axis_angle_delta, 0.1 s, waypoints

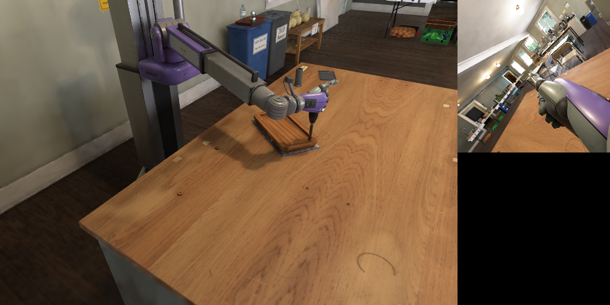R 835 -32 229, -18 98 -5, 98 18 -2, 0, tips 65 95 79, 22 33 70, 5 31 72, -10 31 73, -28 42 77. Base. Camera 1160 -1100 698, -47 67 -58, 82 57 -2

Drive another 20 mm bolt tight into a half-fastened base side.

position: 0.0 0.0 -0.3; rotation: 0.92 0.39 -0.07 0.8; thumb: -0.1 0.1 0.0; index: 0.0 0.1 -0.4; middle: 0.0 0.0 -0.7; ring: 0.0 0.0 -0.5; little: 0.0 0.0 -0.2
base: 0.0 -0.1 0.0
